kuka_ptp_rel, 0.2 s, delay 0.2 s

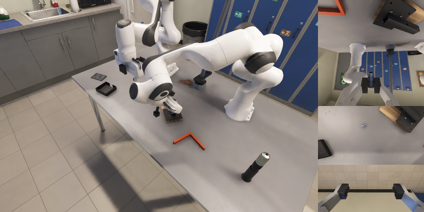R joints 20 5 4 117 0 58 24, 577 -130 305, 0 0 -100, 0 100 0, 80. L joints -11 37 41 93 -3 109 27, 499 137 239, -79 12 -60, -15 -99 -1, 11. Camera 1023 556 841, -51 -51 -69, -72 69 2

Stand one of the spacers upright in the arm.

L: PTP_REL {A1 2.29, A2 5.91, A3 -1.49, A4 -2.48, A5 -0.42, A6 -2.35, A7 1.55}
L: GRIP(0.0)
